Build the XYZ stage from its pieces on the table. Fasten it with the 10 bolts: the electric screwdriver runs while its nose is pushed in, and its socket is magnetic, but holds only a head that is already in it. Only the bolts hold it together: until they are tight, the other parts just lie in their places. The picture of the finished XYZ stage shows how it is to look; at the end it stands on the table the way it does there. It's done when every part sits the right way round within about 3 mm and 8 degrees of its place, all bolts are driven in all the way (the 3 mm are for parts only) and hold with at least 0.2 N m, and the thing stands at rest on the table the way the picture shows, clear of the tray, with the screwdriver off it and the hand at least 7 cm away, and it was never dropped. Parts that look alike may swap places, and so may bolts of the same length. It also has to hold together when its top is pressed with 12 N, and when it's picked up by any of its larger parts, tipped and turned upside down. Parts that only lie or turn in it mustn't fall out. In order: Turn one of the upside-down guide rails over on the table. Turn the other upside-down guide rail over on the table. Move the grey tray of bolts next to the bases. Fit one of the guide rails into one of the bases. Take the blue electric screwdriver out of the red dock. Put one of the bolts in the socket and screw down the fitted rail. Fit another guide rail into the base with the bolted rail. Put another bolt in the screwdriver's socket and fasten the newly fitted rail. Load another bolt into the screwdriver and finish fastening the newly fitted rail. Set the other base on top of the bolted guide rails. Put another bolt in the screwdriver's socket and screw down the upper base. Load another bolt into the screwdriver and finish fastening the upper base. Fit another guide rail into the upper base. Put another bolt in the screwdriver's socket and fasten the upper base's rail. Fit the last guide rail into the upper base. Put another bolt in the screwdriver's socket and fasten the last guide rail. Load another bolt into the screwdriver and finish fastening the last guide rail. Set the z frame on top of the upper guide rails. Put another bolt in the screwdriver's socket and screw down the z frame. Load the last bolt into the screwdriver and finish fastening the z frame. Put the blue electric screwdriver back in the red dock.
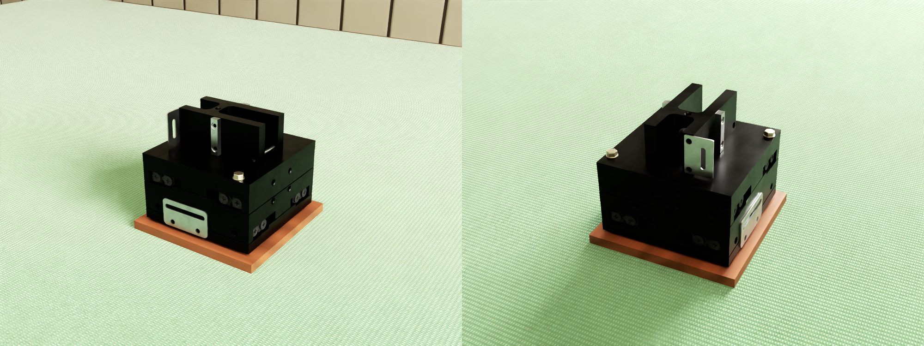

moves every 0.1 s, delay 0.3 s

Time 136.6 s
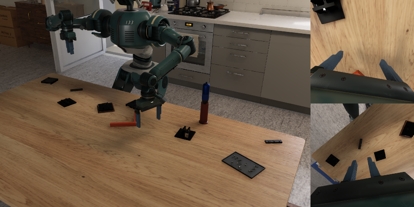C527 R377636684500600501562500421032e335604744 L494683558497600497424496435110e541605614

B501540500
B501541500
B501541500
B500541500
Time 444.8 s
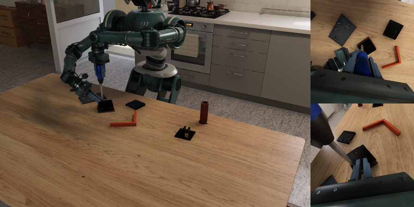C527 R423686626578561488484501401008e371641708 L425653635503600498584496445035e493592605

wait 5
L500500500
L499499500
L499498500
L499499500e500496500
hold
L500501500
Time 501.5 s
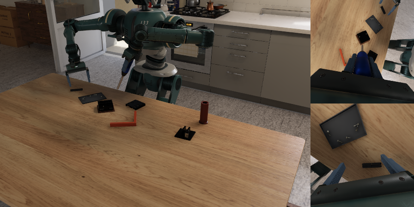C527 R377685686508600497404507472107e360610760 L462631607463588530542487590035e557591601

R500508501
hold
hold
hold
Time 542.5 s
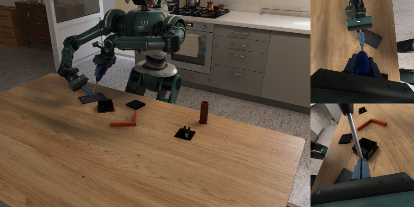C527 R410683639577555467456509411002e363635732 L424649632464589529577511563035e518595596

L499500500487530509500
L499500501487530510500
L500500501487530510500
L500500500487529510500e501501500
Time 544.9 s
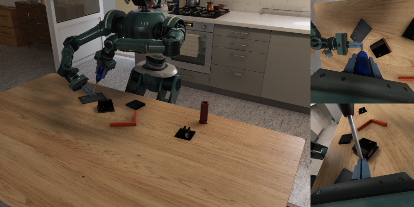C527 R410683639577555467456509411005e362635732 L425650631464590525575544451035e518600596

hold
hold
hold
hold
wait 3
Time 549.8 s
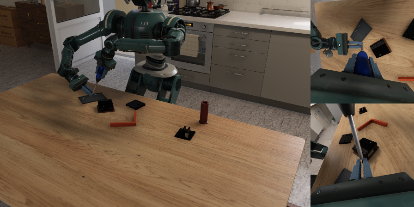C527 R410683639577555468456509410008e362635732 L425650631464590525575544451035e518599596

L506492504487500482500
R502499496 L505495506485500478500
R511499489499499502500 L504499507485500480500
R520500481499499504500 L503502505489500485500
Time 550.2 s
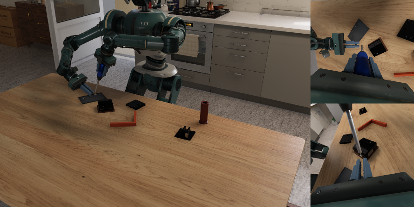C527 R408681640577555468456509410008e362634733 L427647631472594519579534449035e515595597

R528501474498498505500e505501472 L502503502494500492500
R530503472498498506500 L501503500498500496500
R525504475499499505500 L500502500
R518506482499499504500 L500500501500500500500
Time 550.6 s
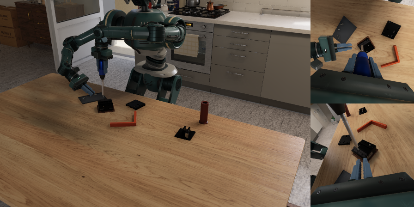C527 R414681634576557468457506410008e363635725 L429646634501600499584498445035e498585604

R510506491
R504505497
R501502499
hold
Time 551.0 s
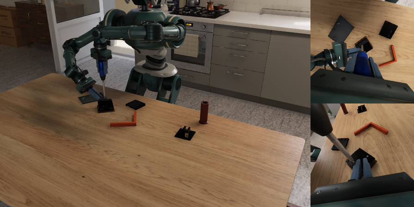C527 R423683625573561469459502409008e366636717 L429647634503600498584496445035e497585604

hold
hold
hold
hold
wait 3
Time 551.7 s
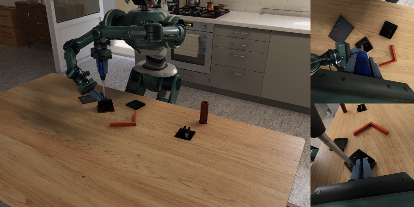C527 R424684625572561468459501409008e366636716 L429647634503600498584497445035e497585604

hold
hold
hold
hold
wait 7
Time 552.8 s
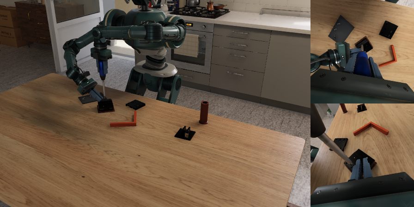C527 R424684625572561468459501409008e366636716 L429647634503600498584497445035e497585604

hold
hold
hold
hold
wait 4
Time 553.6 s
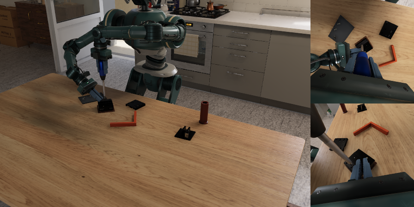C527 R424684625572561468459501409008e366636716 L429647634503600498584497445035e497585604

hold
hold
hold
hold
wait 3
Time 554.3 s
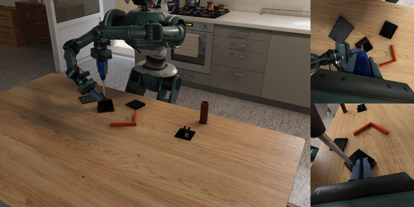C527 R424684625572561468459501409008e366636716 L429647634503600498584497445035e497585604

hold
hold
hold
hold
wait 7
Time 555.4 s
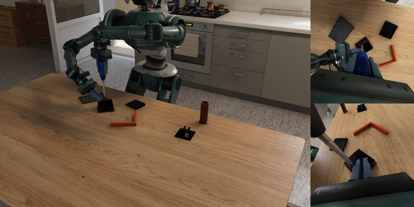C527 R424684625572561468459501409008e366636716 L429647634503600498584497445035e497585604

hold
hold
hold
hold
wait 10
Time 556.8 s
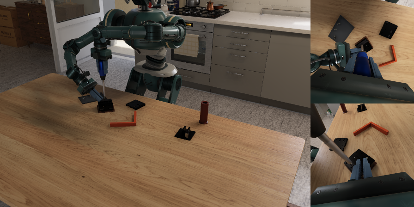C527 R424684625572561468459501409008e366636716 L429647634503600498584497445035e497585604

hold
hold
hold
hold
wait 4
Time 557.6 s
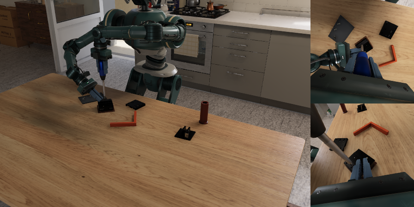C527 R424684625572561468459501409008e366636716 L429647634503600498584497445035e497585604

hold
hold
hold
hold
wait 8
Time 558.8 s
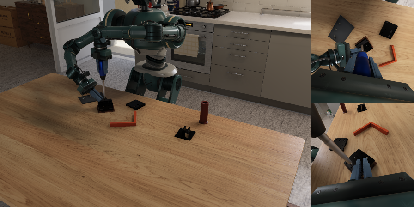C527 R424684625572561468459501409008e366636716 L429647634503600498584497445035e497585604

hold
hold
hold
hold
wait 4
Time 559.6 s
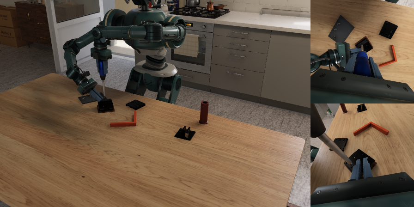C527 R424684625572561468459501409008e366636716 L429647634503600498584497445035e497585604

hold
hold
hold
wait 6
R500501501 L500500499
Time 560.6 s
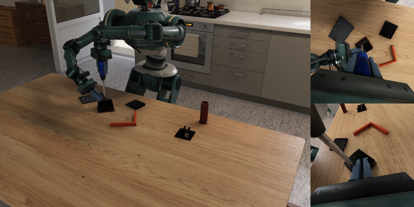C527 R424684625572561468459501409008e366636716 L429647634503600498584497445035e497585604

R500504501501500501500 L499502499
R500506501 L499504499
R500506501 L499504500
R500505501 L500503500
L500502500
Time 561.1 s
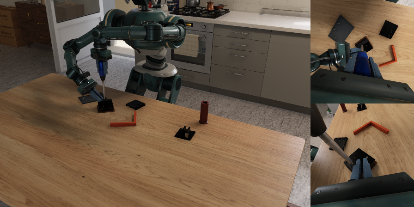C527 R424685625572562469459502409008e367636716 L428648633503600498584497445035e497585604

R500502500 L500502500
hold
L500501500
L500501500
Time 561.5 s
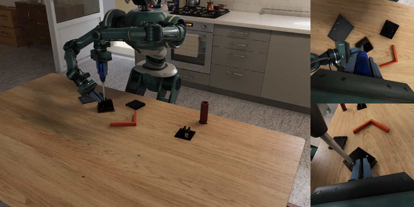C527 R424686625572562469459502409008e367637716 L428650633503600498584497445035e497586604

L500501500
L501502500
R501502500
hold
hold
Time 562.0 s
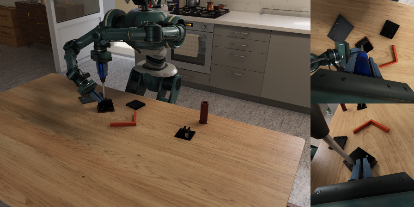C527 R424686625572562469459502409008e367637716 L428650633503600498584497445035e496586604

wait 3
L501500500
L501499500
hold
L500499501
hold
L500500500
L500501499
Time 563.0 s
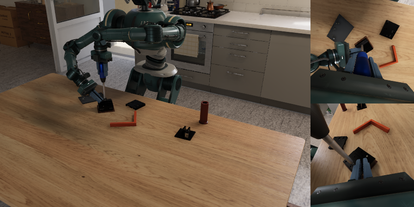C527 R424686625572562469459502409008e367637716 L429650634503600498584497445035e497587604

hold
hold
hold
hold
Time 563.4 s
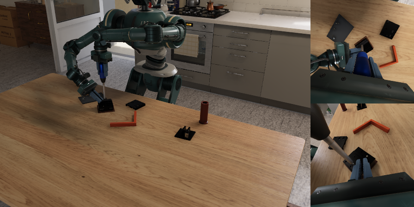C527 R424686625572562469459502409008e367637716 L429651634503600498584497445035e497587604

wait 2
L500500500
L500503500
L500505500
L500506500500501500500
L500506500
L500507500500501500500
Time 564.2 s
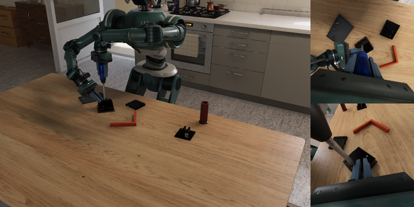C527 R424686625572562469459502409008e367637716 L429652634503600498584497445035e497587604

hold
hold
L500504500500501500500
hold
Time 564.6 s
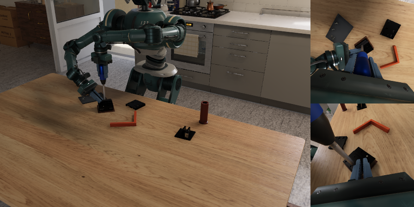C527 R424686625572562469459502409008e367637716 L429653634503600498583496444035e496588604

L500505500
hold
L500505499500501500500
hold
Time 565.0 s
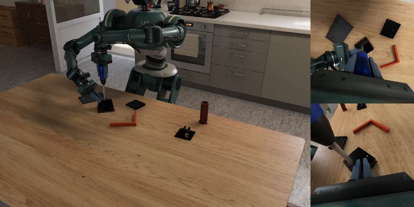C527 R424686625572562469459502409008e367637716 L429653634503600497582496443035e496588604

L500505500500501500500
L500505500
L500505500500501500500
L500505499
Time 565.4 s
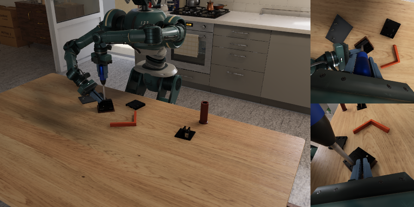C527 R424686625572562469459502409008e367637716 L429653634503600497582496443035e496588604

hold
L500505499501501500500
hold
L500505500500501500500
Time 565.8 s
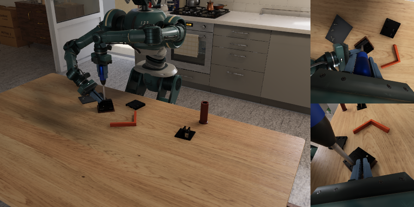C527 R424686625572562469459502409008e367637716 L429654634503600497581496442035e496589604

hold
L501505500
hold
L500506500500501500500
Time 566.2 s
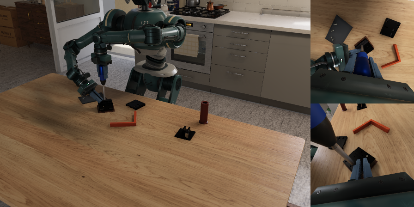C527 R424686625572562469459502409008e367637716 L429654634503600497580496441035e496589604

hold
hold
L501505499501501500500
hold
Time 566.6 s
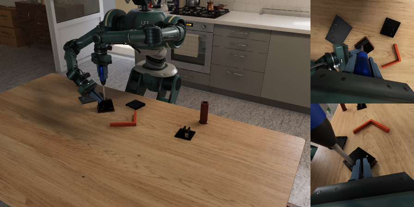C527 R424686625572562469459501409008e367637716 L429654634503600497580496440035e496589604

L500505500500501500500
L500505500500501500500
hold
hold
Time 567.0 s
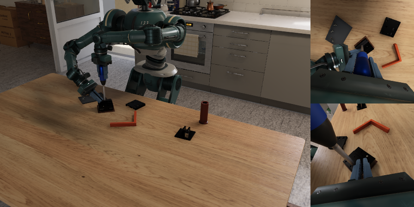C527 R424686625572562469459502409008e367637716 L429654634503600497579496439035e496589604

L500506500500501500500
hold
hold
hold
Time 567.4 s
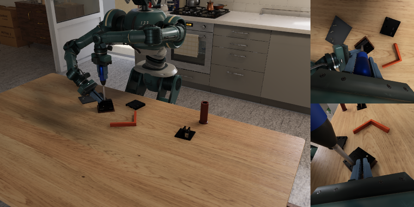C527 R424686625572562469459502409008e367637716 L429654634503600497579496439035e496589604

L500505499500501500500
hold
L501505500500501500500
hold
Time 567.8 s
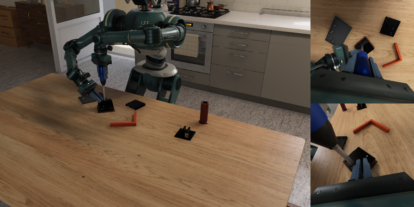C527 R424686625572562469459502409008e367637716 L429654634503600497578496438035e496589604

L500505499500501500500
L500506499501501500500
hold
hold
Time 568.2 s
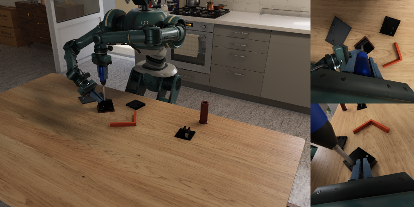C527 R424686625572562469459502409008e367637716 L429654634503600497577496437035e496589604

L500505500500501500500
hold
hold
R500500500 L500499500500500500500
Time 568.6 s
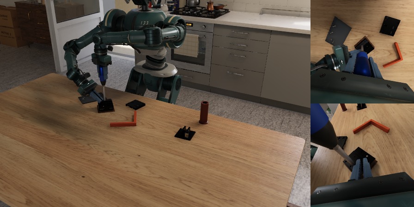C527 R424686625572562469459502409008e367637716 L429655633503600497577496436035e496589603

hold
hold
L500503500
hold
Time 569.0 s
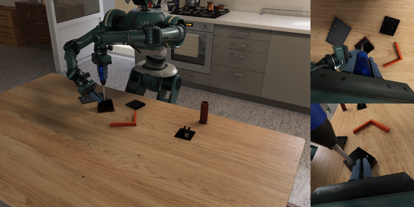C527 R424686625572562469459502409008e367637716 L429654633503600497577496436035e496589604

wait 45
R499501499
R499502499 L500502499500499500500
L500500499500498500500
R499502500 L500498499500496500500
L500495500500493500500
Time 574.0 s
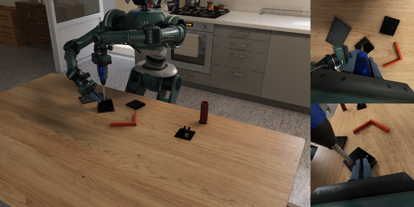C527 R424686625572562469459502409008e367637716 L429654634503600497577496436035e496589604

L501489499501491501500
L505482496501489502500
R500499500500500501540 L512481490502485503500
R501493500501501501540 L521482483504478504500
